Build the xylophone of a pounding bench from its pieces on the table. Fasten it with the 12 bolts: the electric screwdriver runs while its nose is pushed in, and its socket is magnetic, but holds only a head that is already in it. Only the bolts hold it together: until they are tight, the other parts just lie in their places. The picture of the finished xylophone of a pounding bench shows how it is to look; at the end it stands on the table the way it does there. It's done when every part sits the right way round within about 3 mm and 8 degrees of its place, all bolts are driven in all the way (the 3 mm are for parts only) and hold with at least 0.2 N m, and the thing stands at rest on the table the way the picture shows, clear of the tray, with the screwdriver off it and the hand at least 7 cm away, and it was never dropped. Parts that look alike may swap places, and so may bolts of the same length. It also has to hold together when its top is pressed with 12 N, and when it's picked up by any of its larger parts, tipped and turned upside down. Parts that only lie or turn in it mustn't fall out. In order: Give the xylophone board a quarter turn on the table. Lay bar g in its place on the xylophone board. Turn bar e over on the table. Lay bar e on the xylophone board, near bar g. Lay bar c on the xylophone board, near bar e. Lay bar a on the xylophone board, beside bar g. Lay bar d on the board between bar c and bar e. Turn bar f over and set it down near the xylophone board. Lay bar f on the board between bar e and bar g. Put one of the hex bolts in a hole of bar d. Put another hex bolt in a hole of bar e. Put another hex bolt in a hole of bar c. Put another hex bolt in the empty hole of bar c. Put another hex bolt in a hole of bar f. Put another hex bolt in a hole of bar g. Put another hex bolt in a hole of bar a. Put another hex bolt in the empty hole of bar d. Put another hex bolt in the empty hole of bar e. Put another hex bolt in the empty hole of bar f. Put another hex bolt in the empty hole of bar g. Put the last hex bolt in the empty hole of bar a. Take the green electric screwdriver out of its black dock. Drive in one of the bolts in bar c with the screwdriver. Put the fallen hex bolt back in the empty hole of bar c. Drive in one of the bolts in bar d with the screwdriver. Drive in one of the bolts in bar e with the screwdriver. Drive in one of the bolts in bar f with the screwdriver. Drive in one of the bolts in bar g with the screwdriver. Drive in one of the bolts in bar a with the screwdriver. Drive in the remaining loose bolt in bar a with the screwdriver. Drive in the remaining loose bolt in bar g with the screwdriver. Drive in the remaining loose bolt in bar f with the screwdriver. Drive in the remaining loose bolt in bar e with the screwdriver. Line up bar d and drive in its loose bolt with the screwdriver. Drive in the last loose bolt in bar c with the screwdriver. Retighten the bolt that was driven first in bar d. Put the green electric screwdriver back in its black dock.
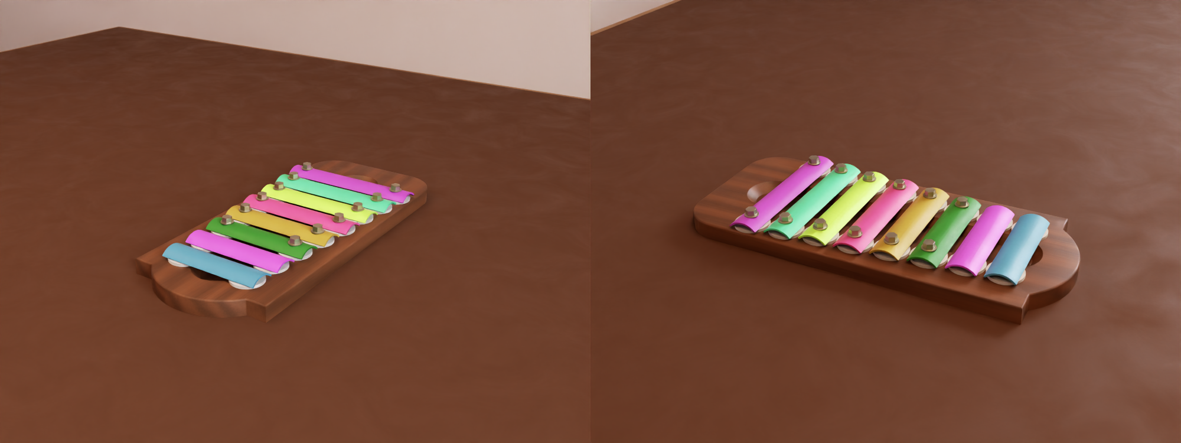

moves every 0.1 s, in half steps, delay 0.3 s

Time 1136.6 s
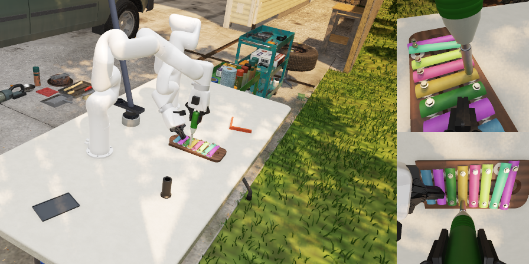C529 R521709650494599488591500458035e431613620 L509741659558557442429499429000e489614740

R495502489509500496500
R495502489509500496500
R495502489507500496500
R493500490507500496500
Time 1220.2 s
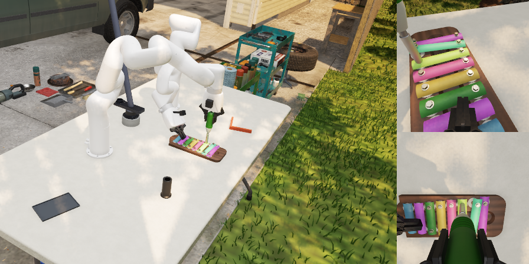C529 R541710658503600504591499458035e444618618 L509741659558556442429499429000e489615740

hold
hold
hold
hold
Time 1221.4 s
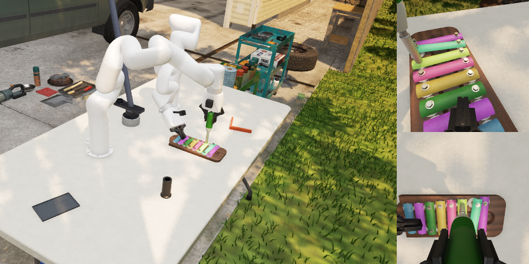C529 R541710658503600504591499458035e444618618 L509741659558556442429499429000e489615740

hold
hold
hold
hold
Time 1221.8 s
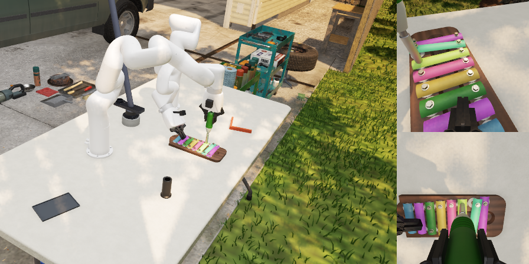C529 R541710658503600504591499458035e444618618 L509741659558556442429499429000e489615740

hold
hold
hold
hold
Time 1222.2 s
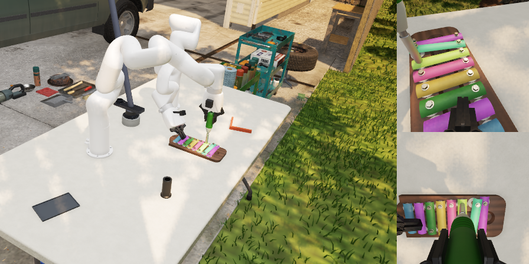C529 R541710658503600504591499458035e444618618 L509741659558556442429499429000e489615740

hold
hold
hold
hold
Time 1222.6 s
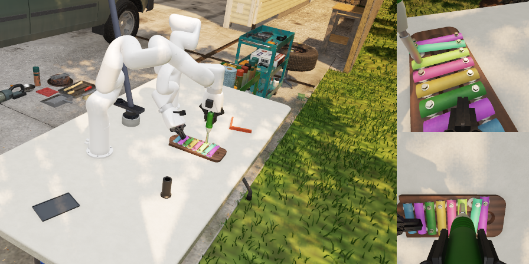C529 R541710658503600504591499458035e444618618 L509741659558556442429499429000e489615740

hold
hold
hold
hold
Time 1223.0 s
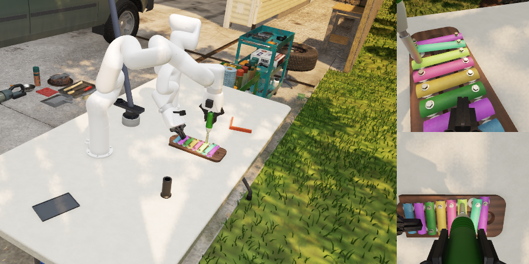C529 R541710658503600504591499458035e444618618 L509741659558556442429499429000e489615740

hold
hold
hold
hold
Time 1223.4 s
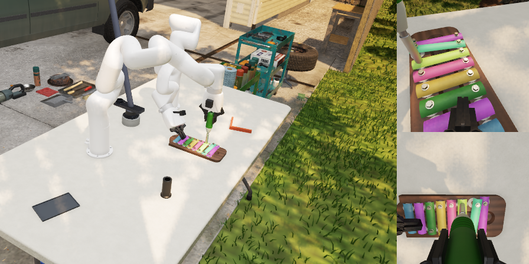C529 R541710658503600504591499458035e444618618 L509741659558556442429499429000e489615740

hold
hold
hold
hold
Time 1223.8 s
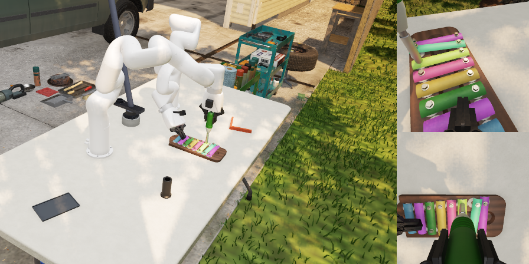C529 R541710658503600504591499458035e444618618 L509741659558556442429499429000e489615740

hold
hold
hold
hold
hold
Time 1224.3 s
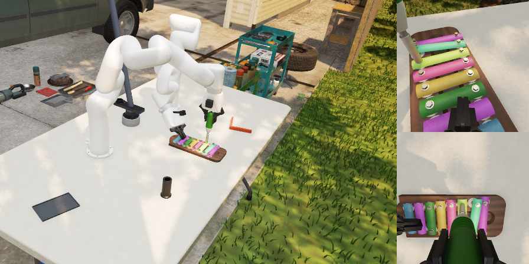C529 R541710658503600504591499458035e444618618 L509741659558556442429499429000e489615740

hold
hold
hold
hold
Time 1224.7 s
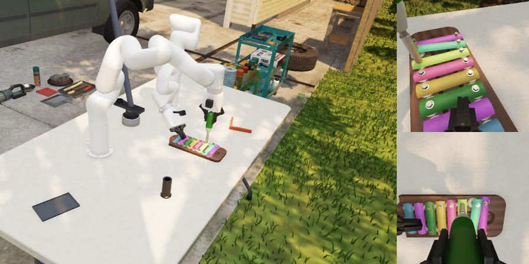C529 R541710658503600504591499458035e444618618 L509741659558556442429499429000e489615740

hold
hold
hold
hold
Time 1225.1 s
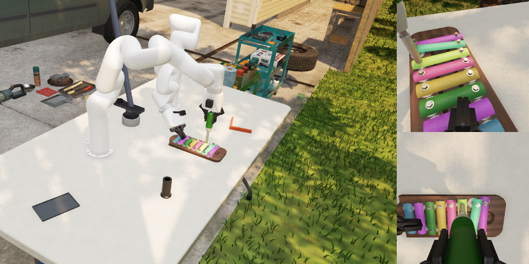C529 R541710658503600504591499458035e444618618 L509741659558556442429499429000e489615740

hold
hold
hold
hold
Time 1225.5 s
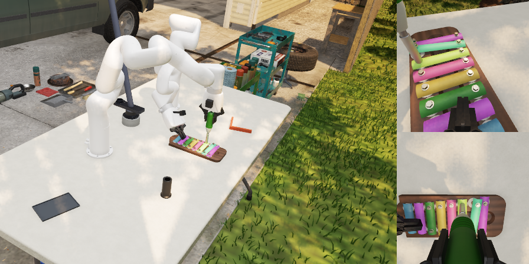C529 R541710658503600504591499458035e444618618 L509741659558556442429499429000e489615740

hold
hold
hold
hold
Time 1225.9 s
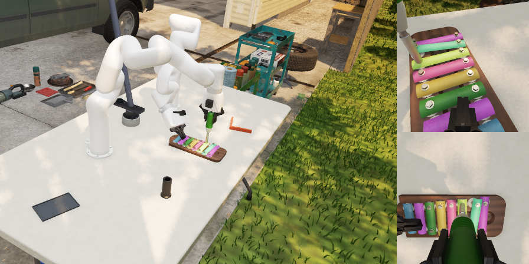C529 R541710658503600504591499458035e444618618 L509741659558556442429499429000e489615740

hold
hold
hold
hold
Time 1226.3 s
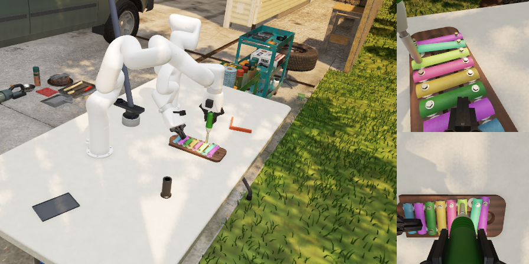C529 R541710658503600504591499458035e444618618 L509741659558556442429499429000e489615740

hold
hold
hold
hold
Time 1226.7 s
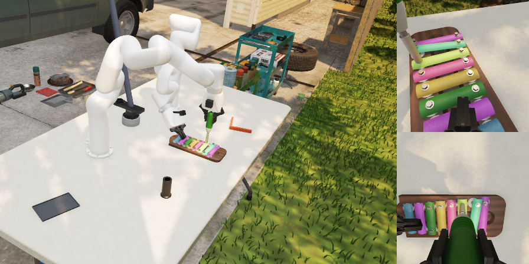C529 R541710658503600504591499458035e444618618 L509741659558556442429499429000e489615740

hold
hold
hold
hold
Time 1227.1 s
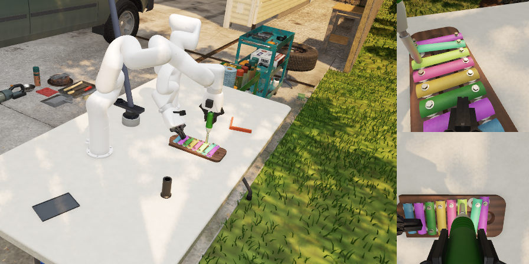C529 R541710658503600504591499458035e444618618 L509741659558556442429499429000e489615740

hold
hold
hold
hold
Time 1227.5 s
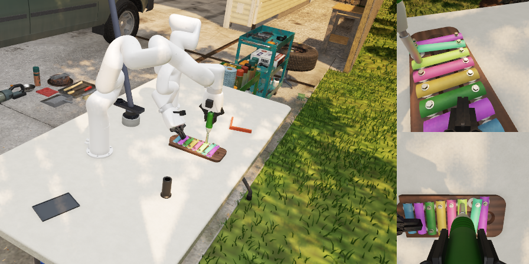C529 R541710658503600504591499458035e444618618 L509741659558556442429499429000e489615740

hold
hold
hold
hold
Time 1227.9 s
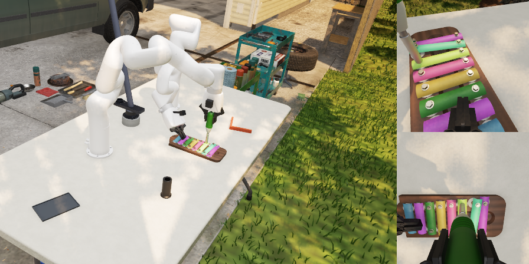C529 R541710658503600504591499458035e444618618 L509741659558556442429499429000e489615740

hold
hold
hold
hold
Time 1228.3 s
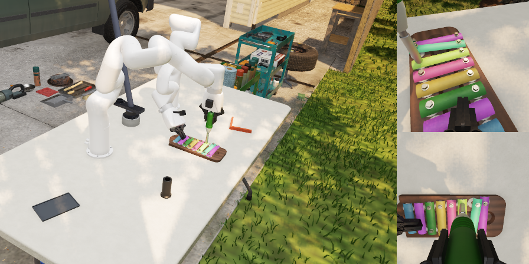C529 R541710658503600504591499458035e444618618 L509741659558556442429499429000e489615740

hold
hold
hold
hold
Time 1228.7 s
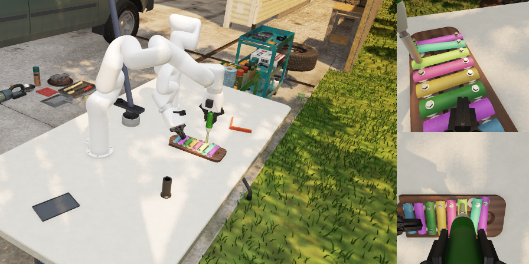C529 R541710658503600504591499458035e444618618 L509741659558556442429499429000e489615740

hold
hold
hold
hold
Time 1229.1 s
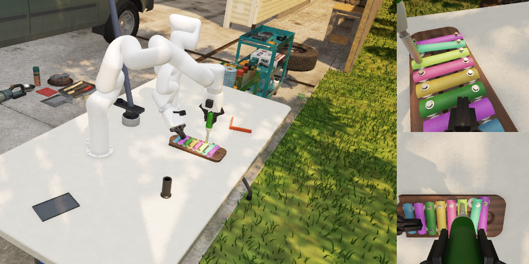C529 R541710658503600504591499458035e444618618 L509741659558556442429499429000e489615740

hold
hold
hold
hold
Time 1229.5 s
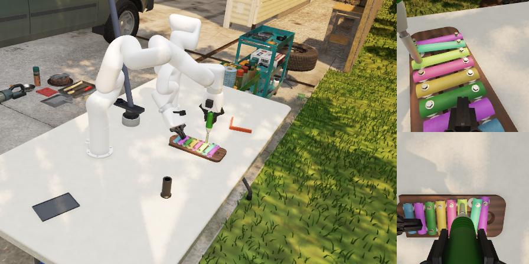C529 R541710658503600504591499458035e444618618 L509741659558556442429499429000e489615740

hold
hold
hold
hold
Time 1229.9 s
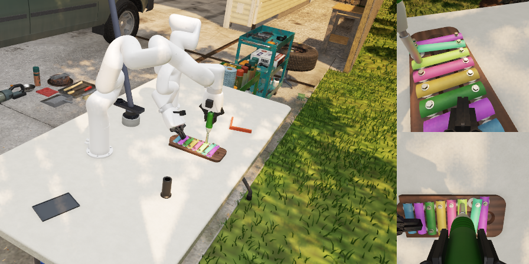C529 R541710658503600504591499458035e444618618 L509741659558556442429499429000e489615740

hold
hold
hold
hold
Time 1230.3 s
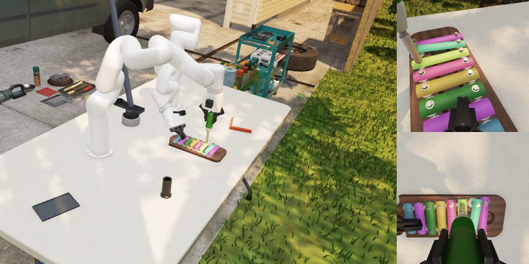C529 R541710658503600504591499458035e444618618 L509741659558556442429499429000e489615740

hold
hold
hold
hold
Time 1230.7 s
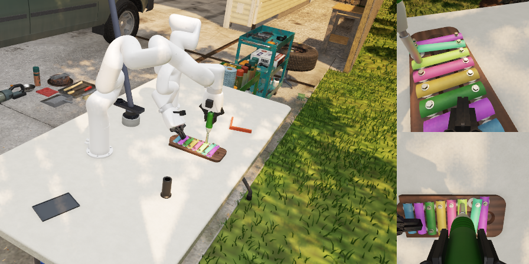C529 R541710658503600504591499458035e444618618 L509741659558556442429499429000e489615740

hold
hold
hold
hold
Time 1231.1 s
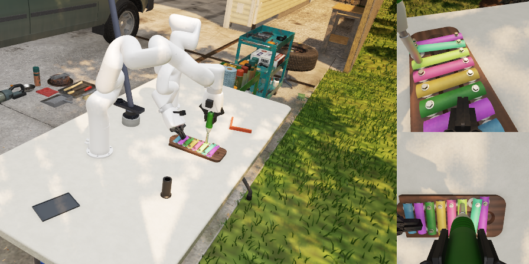C529 R541710658503600504591499458035e444618618 L509741659558556442429499429000e489615740

hold
hold
hold
hold
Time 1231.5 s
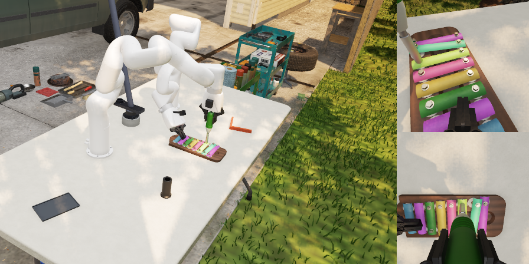C529 R541710658503600504591499458035e444618618 L509741659558556442429499429000e489615740

hold
hold
hold
hold
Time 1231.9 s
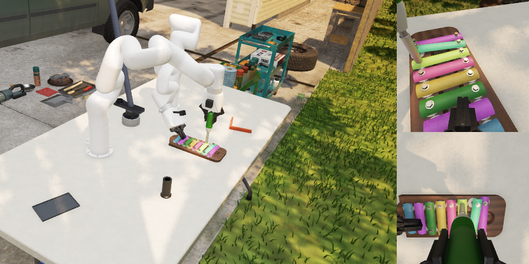C529 R541710658503600504591499458035e444618618 L509741659558556442429499429000e489615740

hold
hold
hold
hold
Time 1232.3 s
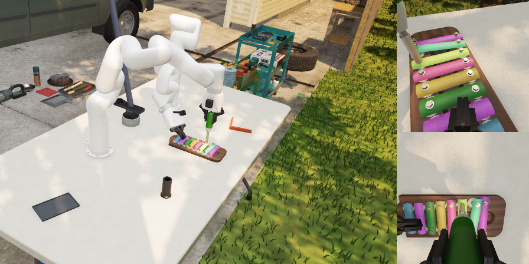C529 R541710658503600504591499458035e444618618 L509741659558556442429499429000e489615740

hold
hold
hold
hold
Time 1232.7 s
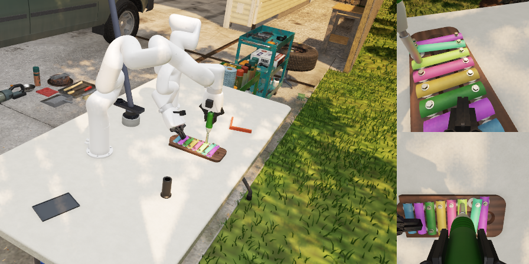C529 R541710658503600504591499458035e444618618 L509741659558556442429499429000e489615740

hold
hold
hold
hold
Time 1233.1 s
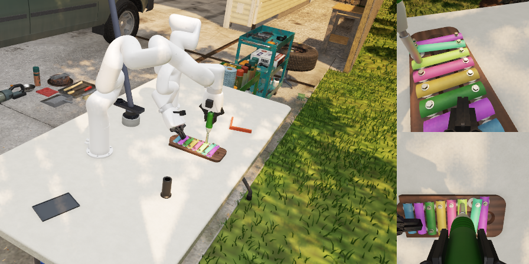C529 R541710658503600504591499458035e444618618 L509741659558556442429499429000e489615740

hold
hold
hold
hold
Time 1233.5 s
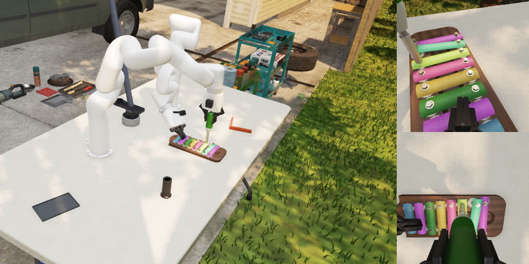C529 R541710658503600504591499458035e444618618 L509741659558556442429499429000e489615740

hold
hold
hold
hold
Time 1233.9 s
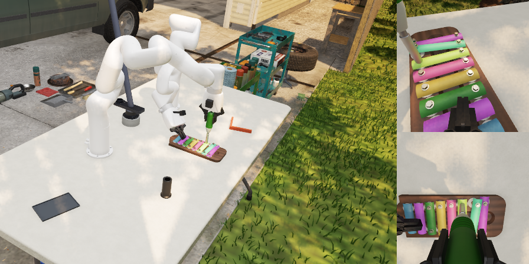C529 R541710658503600504591499458035e444618618 L509741659558556442429499429000e489615740

hold
hold
hold
hold
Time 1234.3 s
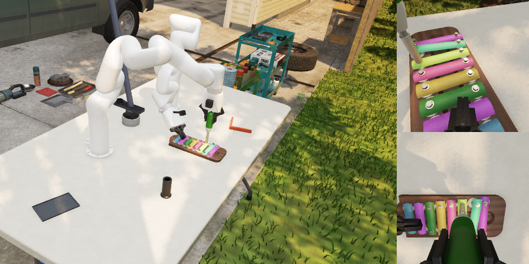C529 R541710658503600504591499458035e444618618 L509741659558556442429499429000e489615740

hold
hold
hold
hold
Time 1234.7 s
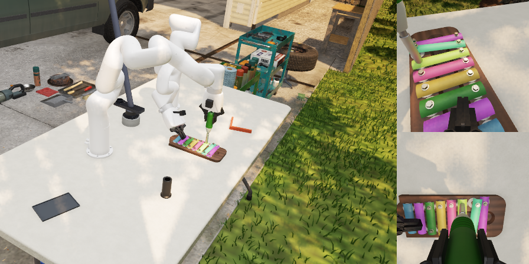C529 R541710658503600504591499458035e444618618 L509741659558556442429499429000e489615740

hold
hold
hold
hold
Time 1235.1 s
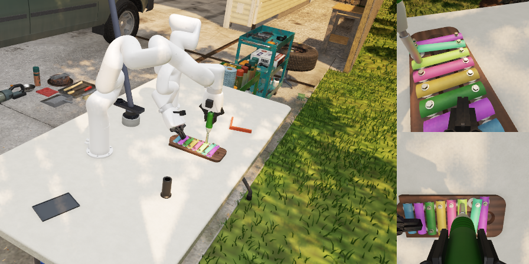C529 R541710658503600504591499458035e444618618 L509741659558556442429499429000e489615740

hold
hold
hold
hold
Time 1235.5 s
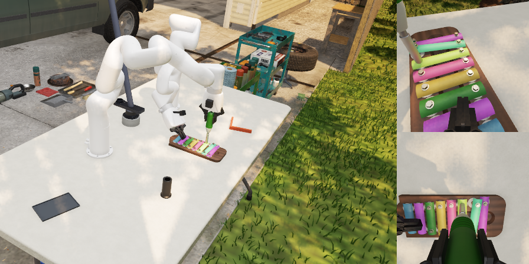C529 R541710658503600504591499458035e444618618 L509741659558556442429499429000e489615740

hold
hold
hold
hold
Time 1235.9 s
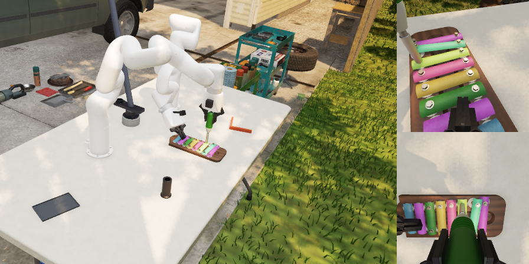C529 R541710658503600504591499458035e444618618 L509741659558556442429499429000e489615740

hold
hold
hold
R497502499
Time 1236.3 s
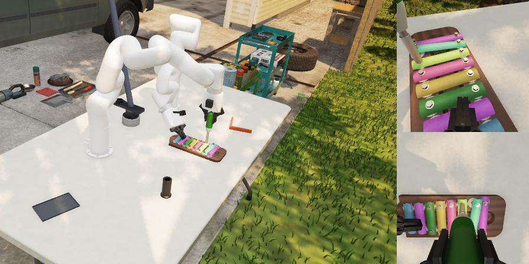C529 R541710658503600504591499458035e444618618 L509741659558556442429499429000e489615740

R499492498
R499480498
R499470498
R509466496
